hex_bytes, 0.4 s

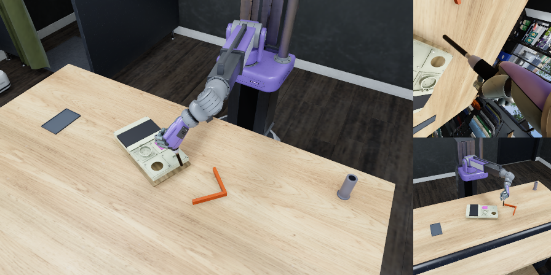R -160 791 779, -84 41 37, -16 46 -87, 0, tips 35 65 102, 19 32 74, 6 29 74, -8 26 70, -19 28 65. Base. Camera 1021, 1 71 71, 100 -1 0

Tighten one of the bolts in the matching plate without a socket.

80581593A82281F7FEFFF800800800800800800800800800800800800800800800800800800
